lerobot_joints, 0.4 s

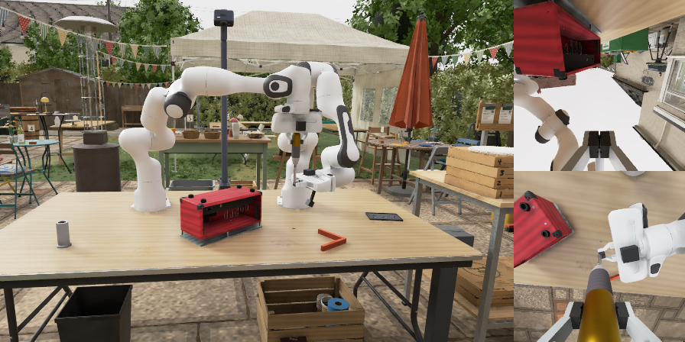R joints 26 43 56 66 -34 87 -110, 409 262 1130, -3 0 -100, -11 99 1, 34. L joints -40 4 19 163 88 86 13, 402 273 953, 34 -94 -5, 94 34 0, 2. Camera 1767 -81 1281, -97 14 -19, 13 99 2
{"right_j1.pos": 26.4, "right_j2.pos": 43.5, "right_j3.pos": 56.1, "right_j4.pos": 66.2, "right_j5.pos": -33.5, "right_j6.pos": 87.0, "right_j7.pos": -110.3, "right_grip.pos": 42, "left_j1.pos": -40.1, "left_j2.pos": 3.6, "left_j3.pos": 19.4, "left_j4.pos": 163.2, "left_j5.pos": 88.2, "left_j6.pos": 86.1, "left_j7.pos": 13.4, "left_grip.pos": 2}

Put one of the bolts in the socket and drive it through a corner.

{"right_j1.pos": 26.5, "right_j2.pos": 43.4, "right_j3.pos": 56.0, "right_j4.pos": 66.3, "right_j5.pos": -33.7, "right_j6.pos": 87.0, "right_j7.pos": -110.3, "right_grip.pos": 30, "left_j1.pos": -40.1, "left_j2.pos": 3.6, "left_j3.pos": 19.3, "left_j4.pos": 163.2, "left_j5.pos": 88.2, "left_j6.pos": 86.1, "left_j7.pos": 13.3, "left_grip.pos": 17}
